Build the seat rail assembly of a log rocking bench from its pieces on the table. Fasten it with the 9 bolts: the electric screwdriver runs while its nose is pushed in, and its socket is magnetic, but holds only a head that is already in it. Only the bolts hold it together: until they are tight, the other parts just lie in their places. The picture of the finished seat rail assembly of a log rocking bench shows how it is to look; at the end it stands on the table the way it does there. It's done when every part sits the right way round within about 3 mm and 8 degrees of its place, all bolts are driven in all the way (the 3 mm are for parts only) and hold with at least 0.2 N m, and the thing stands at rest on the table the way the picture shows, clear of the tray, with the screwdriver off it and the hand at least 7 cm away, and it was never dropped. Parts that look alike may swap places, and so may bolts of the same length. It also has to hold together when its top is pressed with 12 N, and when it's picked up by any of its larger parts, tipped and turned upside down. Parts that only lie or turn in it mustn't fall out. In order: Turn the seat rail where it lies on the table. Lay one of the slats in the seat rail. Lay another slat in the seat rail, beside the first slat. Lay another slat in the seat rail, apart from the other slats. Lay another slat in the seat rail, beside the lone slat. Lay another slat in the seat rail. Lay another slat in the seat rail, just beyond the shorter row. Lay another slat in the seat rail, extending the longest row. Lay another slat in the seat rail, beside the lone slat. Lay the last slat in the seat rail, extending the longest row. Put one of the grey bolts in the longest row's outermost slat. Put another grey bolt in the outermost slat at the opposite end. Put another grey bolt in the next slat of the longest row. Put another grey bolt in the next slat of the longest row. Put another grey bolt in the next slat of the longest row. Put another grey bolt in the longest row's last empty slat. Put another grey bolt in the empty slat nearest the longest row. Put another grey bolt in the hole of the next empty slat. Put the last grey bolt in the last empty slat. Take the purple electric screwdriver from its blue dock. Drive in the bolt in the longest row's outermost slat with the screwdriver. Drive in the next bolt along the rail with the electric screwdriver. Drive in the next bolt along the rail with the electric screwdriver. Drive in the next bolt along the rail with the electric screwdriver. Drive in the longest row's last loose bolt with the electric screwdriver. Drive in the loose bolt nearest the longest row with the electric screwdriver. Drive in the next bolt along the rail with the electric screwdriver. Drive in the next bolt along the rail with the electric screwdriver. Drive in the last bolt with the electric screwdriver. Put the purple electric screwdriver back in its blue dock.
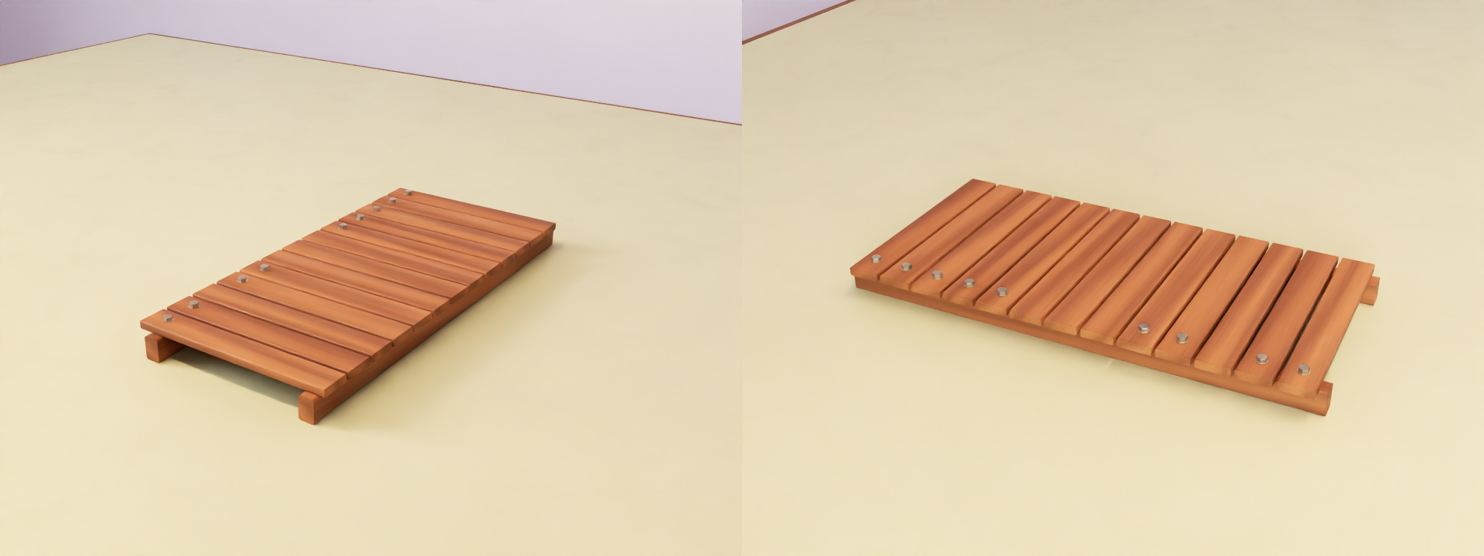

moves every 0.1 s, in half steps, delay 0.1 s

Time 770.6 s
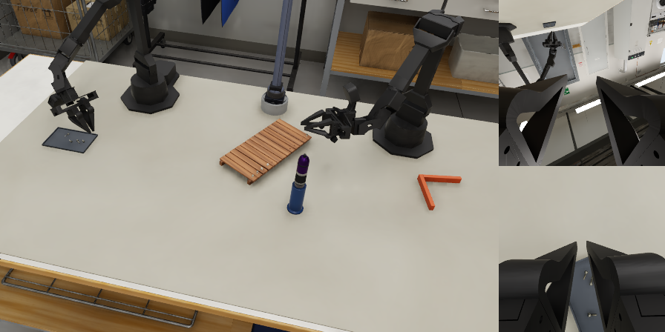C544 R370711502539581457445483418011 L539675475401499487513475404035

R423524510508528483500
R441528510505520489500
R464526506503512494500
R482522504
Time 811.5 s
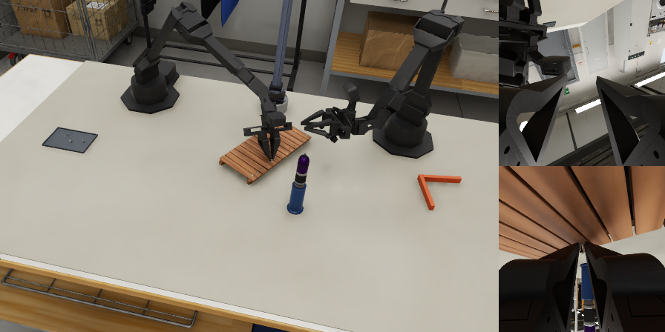C544 R522718484519581444593502535006 L539675475401499487513475404035

hold
hold
hold
hold
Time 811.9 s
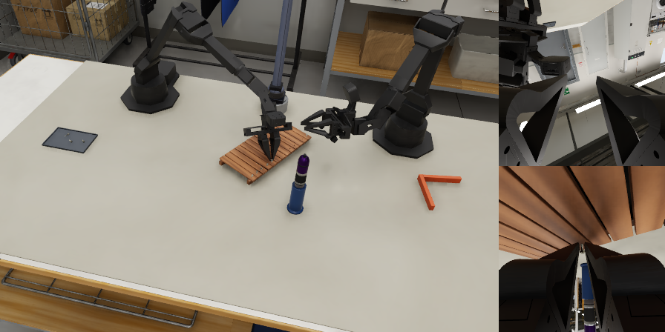C544 R522718484519580444594502535006 L539675475401499487513475404035

hold
hold
hold
hold
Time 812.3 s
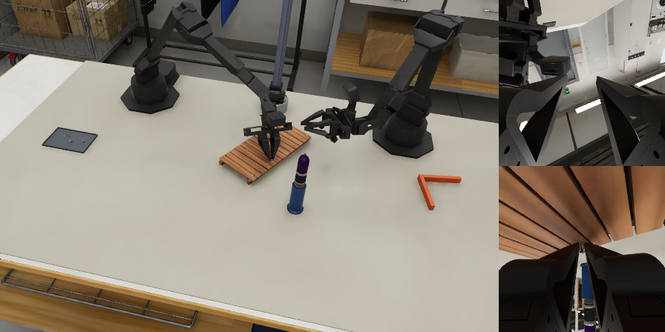C544 R522718484519580444594502535006 L539675475401499487513475404035

hold
hold
hold
hold
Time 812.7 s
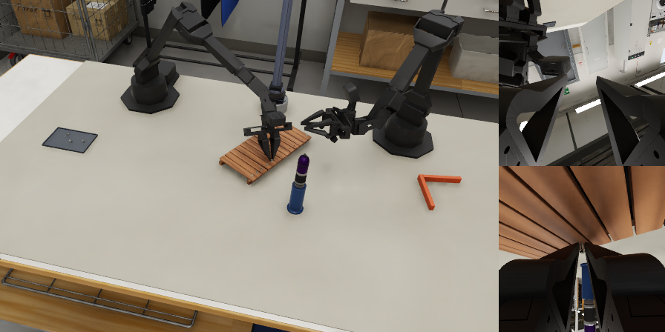C544 R522718484519580444594502535006 L539675475401499487513475404035

hold
hold
hold
hold
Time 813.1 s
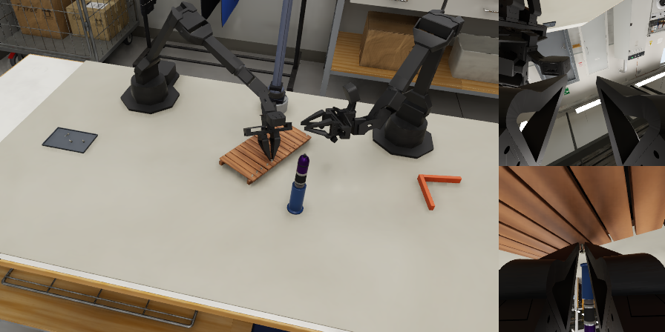C544 R522718484519580444594502535006 L539675475401499487513475404035

hold
hold
hold
hold
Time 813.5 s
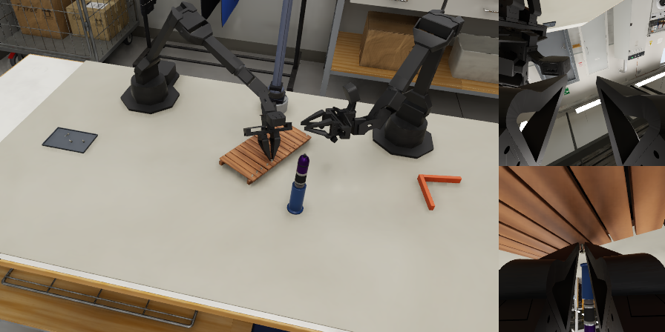C544 R522718484519580444594502535006 L539675475401499487513475404035

hold
hold
hold
hold
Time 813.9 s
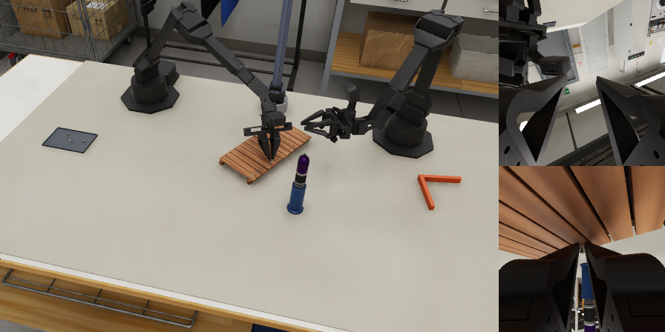C544 R522718484519580444594502535006 L539675475401499487513475404035

hold
hold
hold
hold
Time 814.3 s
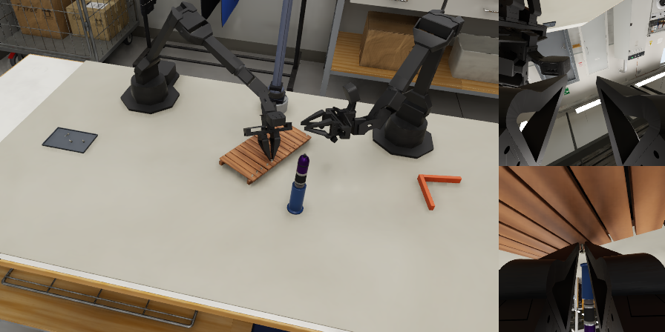C544 R522718484519580444594502535006 L539675475401499487513475404035

hold
hold
hold
hold
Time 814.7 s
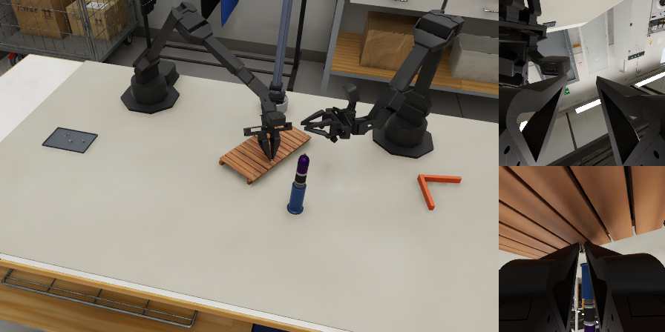C544 R522718484519580444594502535006 L539675475401499487513475404035

hold
hold
hold
hold
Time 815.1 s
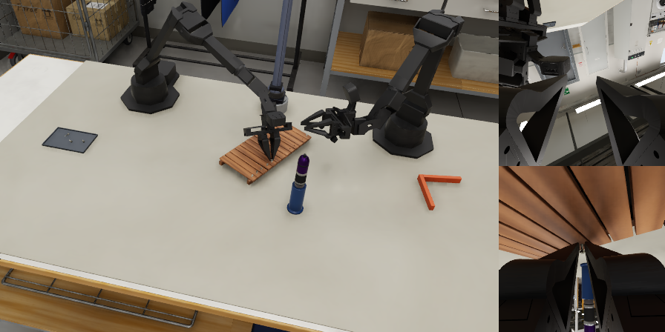C544 R522718484519580444594502535006 L539675475401499487513475404035

R504488500
R506484499
R506480499500500496515
R506480499500500496507
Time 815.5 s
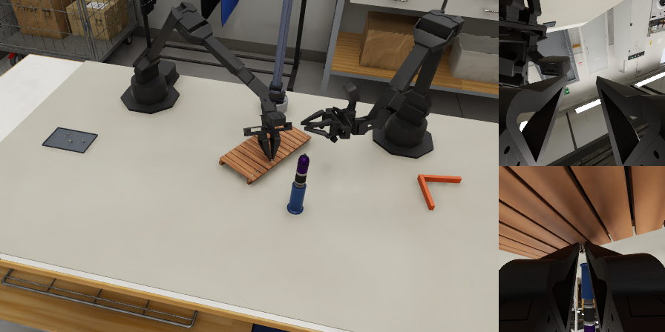C544 R522718484519580444593503536006 L539675475401499487513475404035

hold
hold
R510470499497500494500
R512450497495500492500
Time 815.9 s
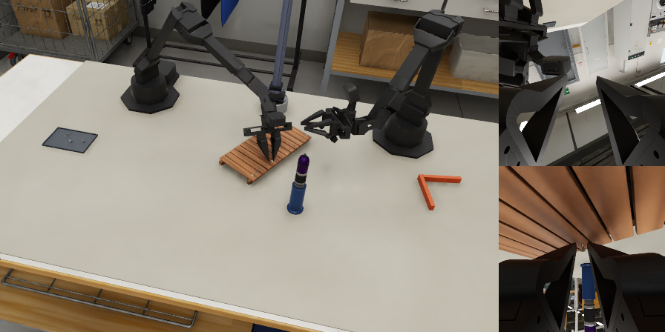C544 R522718484519581444594502535013 L539675475401499487513475404035

R514432497495500490500
R514420497
R510412497495504488500
R500414498497510488500
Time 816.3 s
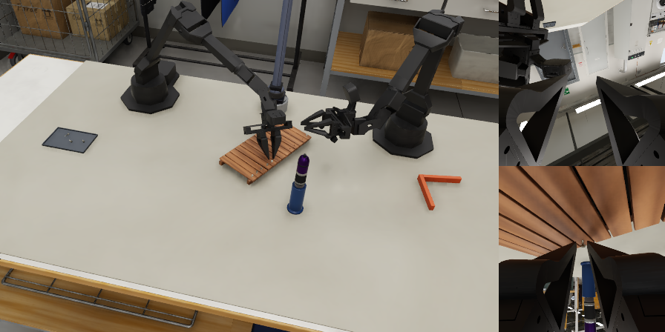C544 R522714484519581444594502535013 L539675475401499487513475404035

R488424499501518486500
R478432500502526482500
R468440499504534479500
R457448496506540479500
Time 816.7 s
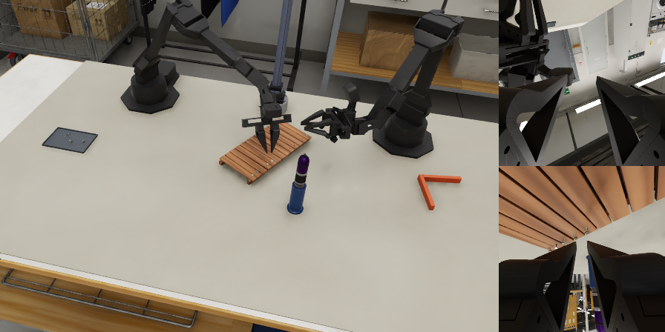C544 R519709485516581444597496522013 L539675475401499487513475404035

R453452497506544479503
R454454499504546479500
R456456503504546479496
R456458503502544480500
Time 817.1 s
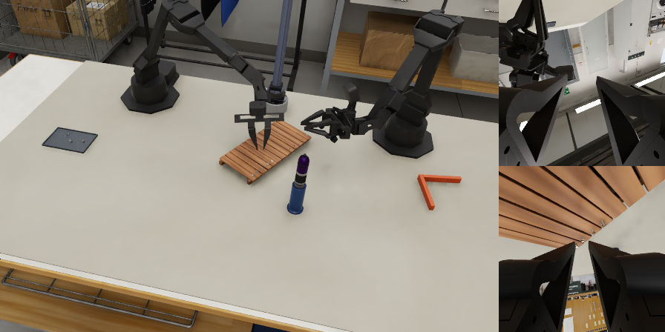C544 R511708486509583445599487496013 L539675475401499487513475404035

R454458501502544480500
R452460499502544480500
R450460499502546480500
R452462501500546480500
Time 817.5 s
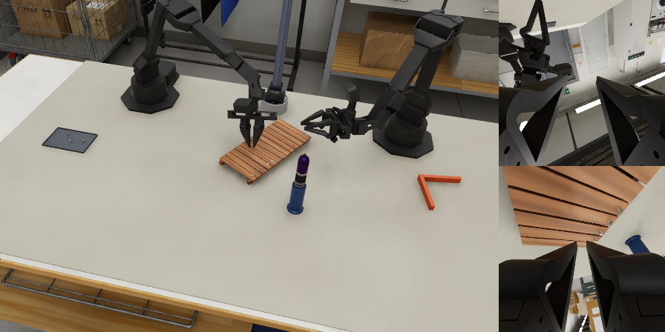C544 R504707487502584447593479471011 L539675475401499487513475404035

R454462503500546480500
R456462505500544480500
R456460505500544480500
R454460505500546480500
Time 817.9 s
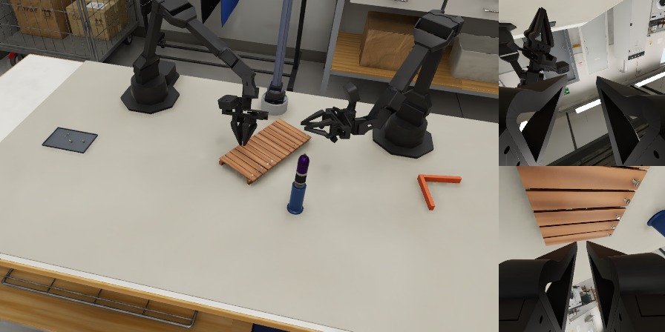C544 R496706488496586448581472448011 L539675475401499487513475404035

R454462505498546482500
R454464505498546482500
R454466505498546482500
R454466503496546482500
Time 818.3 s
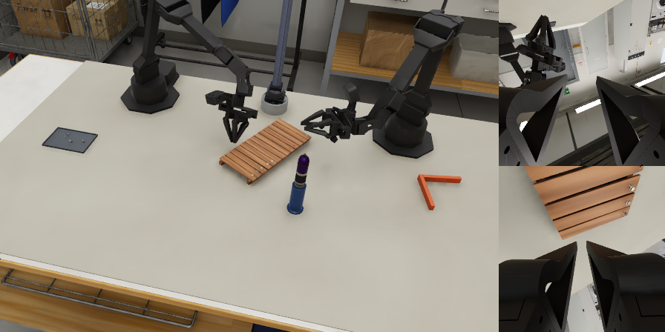C544 R489704489490587451562467428011 L539675475401499487513475404035

R452468501496546482500
R452468501496546482500
R452470501496546482500
R452470501494548483500
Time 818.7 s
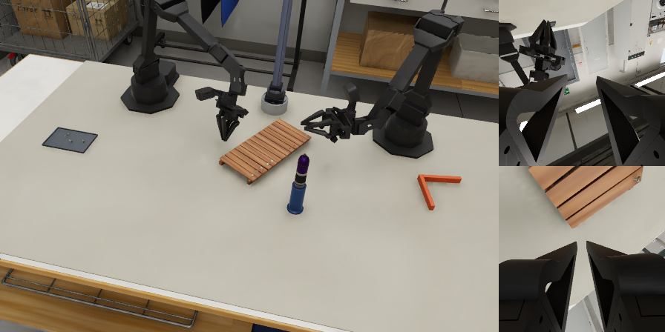C544 R482703490484588454538463415011 L539675475401499487513475404035

R452470501494548483500
R452472503494546484500
R452472503494546484500
R452474503494546484500
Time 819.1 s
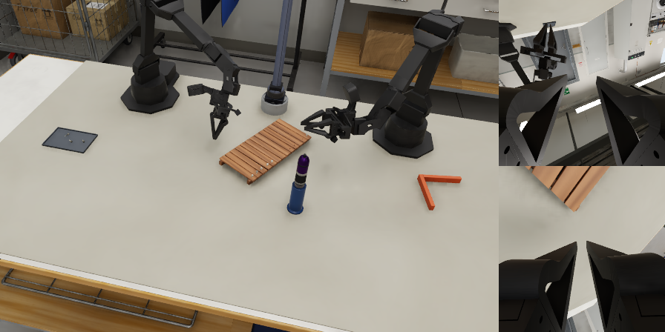C544 R474703491478588458512460409011 L539675475401499487513475404035

R452474503492546485500
R450474503492548485500
R450476505492548485500
R452476505493548487500
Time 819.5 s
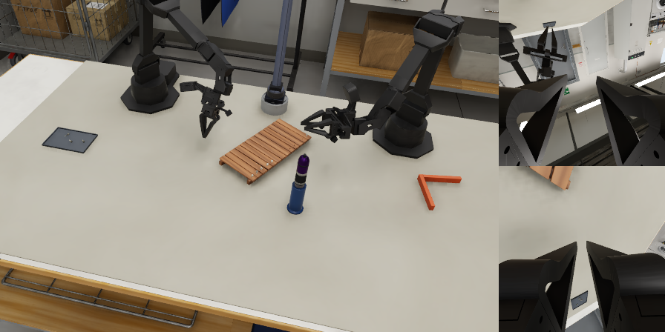C544 R467702492473589463484458411011 L539675475401499487513475404035

R452478505491546487500
R452478505491546487500
R452478503491546487500
R450478503491548489500
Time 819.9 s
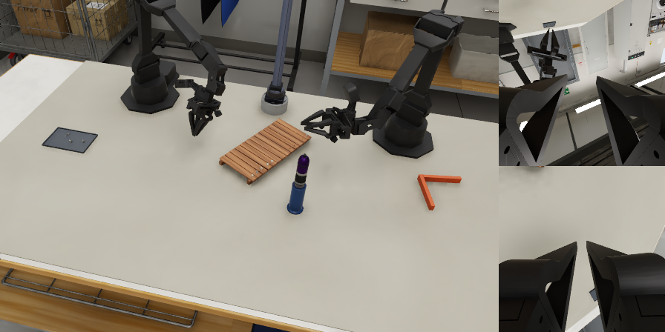C544 R459702493469589468459457420011 L539675475401499487513475404035

R452480503491548489500
R454482505489548489500
R454484507489548489500
R454484507489548489500
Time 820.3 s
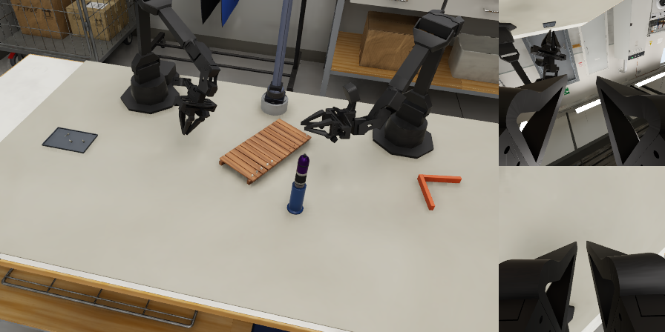C544 R452702494465590473437456436011 L539675475401499487513475404035

R452484505489546491500
R452484505489546491500
R452486505487548491500
R452486503487548493500
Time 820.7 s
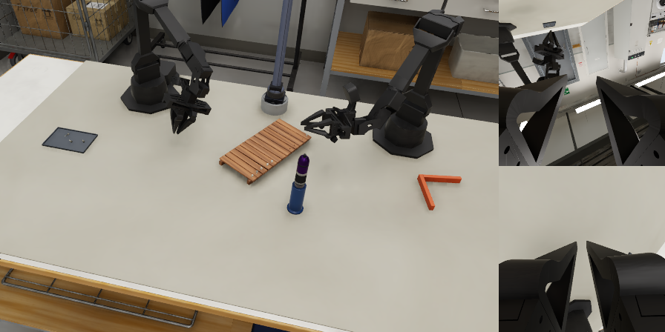C544 R444702495461590479421456457011 L539675475401499487513475404035

R452484503487548493500
R450484503487548493500
R450484503487548493500
R452484503487548493500
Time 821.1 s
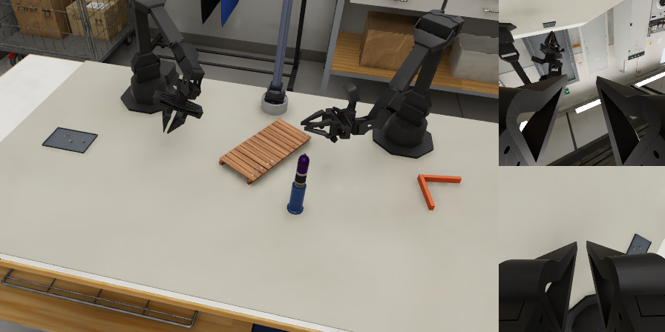C544 R437702496459590485412456482011 L539675475401499487513475404035

R454486503487546495500
R454488505487546495500
R454490507486548497500
R452490507486548497500
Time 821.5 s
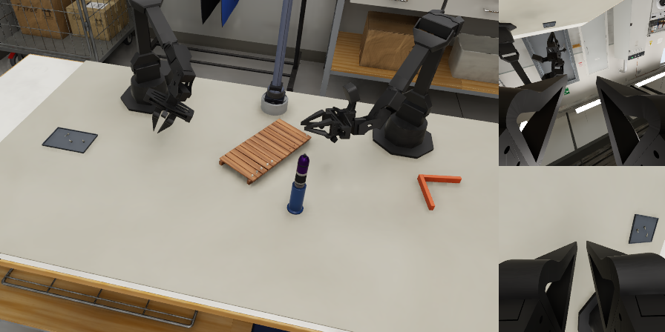C544 R429702496457590491410457509011 L539675475401499487513475404035

R452490505486548497500
R450492505486548497500
R450492505486548497500
R450492507486548499500
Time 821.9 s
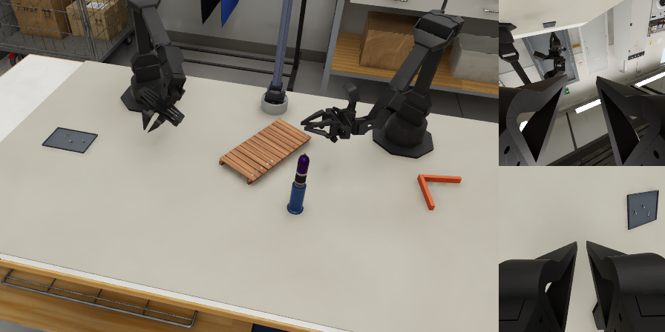C544 R422703497455589498416459536011 L539675475401499487513475404035

R451494509486546501500
R450498507488546503500
R450502507490546503500
R450502505488548503500
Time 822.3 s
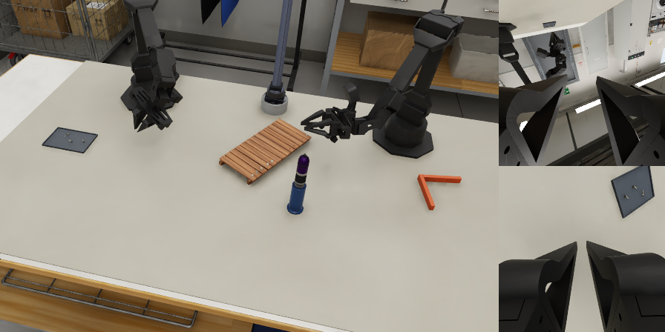C544 R414704499454589504429461559011 L539675475401499487513475404035

R450504507490548503500
R452504507490548505500
R452506507490548505500
R450506507488548505500
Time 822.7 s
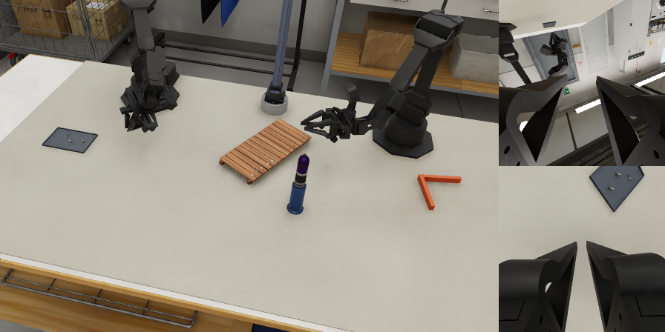C544 R407705500454588511449463578011 L539675475401499487513475404035

R450506505488546505500
R452504503487546507500
R454504501487546507500
R454502501487546507500
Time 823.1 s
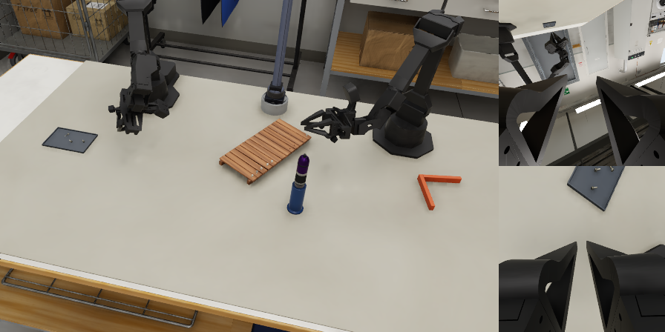C544 R399707501455588518473468591011 L539675475401499487513475404035

R452500499489546509500
R449500497489546509500
R457500494491538509500
R471496493492524505500
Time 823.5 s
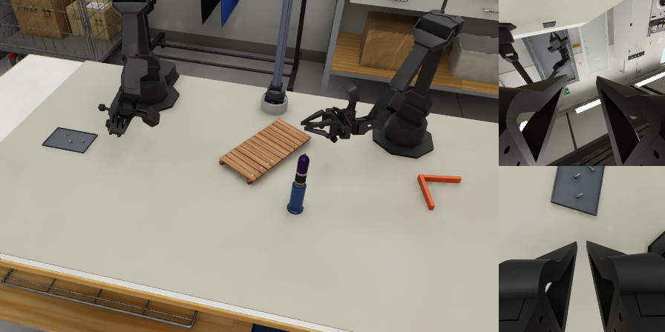C544 R392708501457587524498472596011 L539675475401499487513475404035

hold
hold
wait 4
R497494494
R485496495494514505500
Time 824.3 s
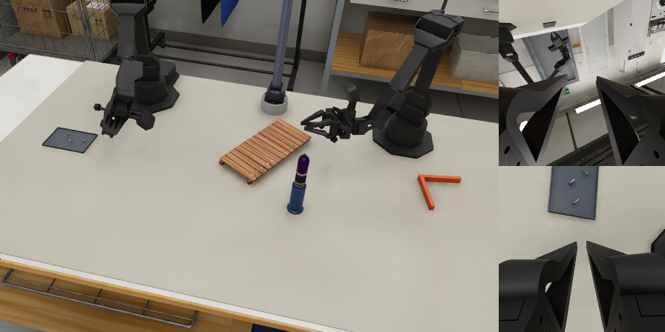C544 R390708501457587525503473596011 L539675475401499487513475404035

R470498497491528507500
R456502499489540509500
R450502499489544511500
R448502499489546513500
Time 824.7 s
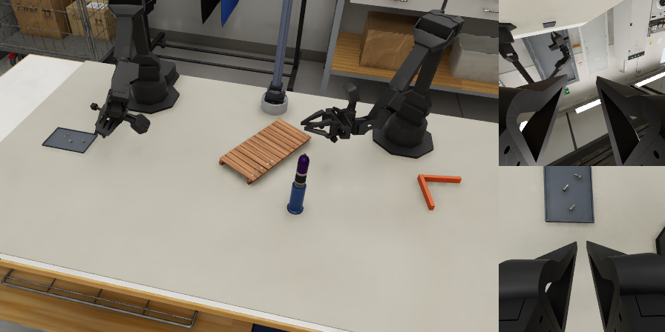C544 R385710502459586530521478595011 L539675475401499487513475404035

R448502501489546513500
R448502501489546513500
R450502501489546513500
R450502501490546515500
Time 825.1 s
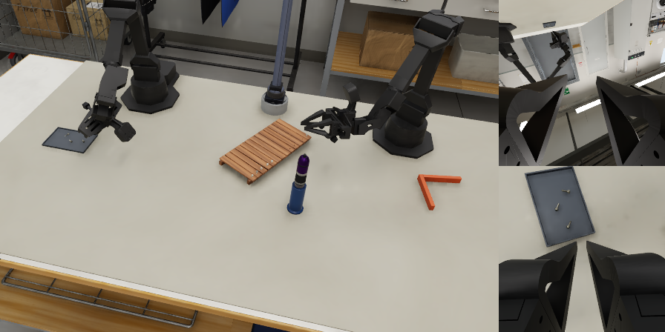C544 R377711503461585536547485587011 L539675475401499487513475404035

R450502499490546515500
R450506501492542515500
R452512501491540513500
R458518500493532511500
